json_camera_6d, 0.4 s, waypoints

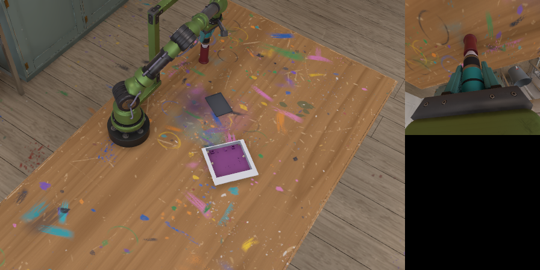R 11 -431 2177, -24 41 88, -70 56 -45, 41. Camera 1657, 6 -58 -81
{"arm": {"position": [0.011, -0.431, 2.177], "rotation": [0.676, 0.721, -0.152, -0.696, 0.557, -0.454], "gripper": 0.041}}

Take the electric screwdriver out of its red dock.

{"arm": {"position": [0.014, -0.452, 2.149], "rotation": [0.676, 0.721, -0.153, -0.696, 0.556, -0.455], "gripper": 0.031}}
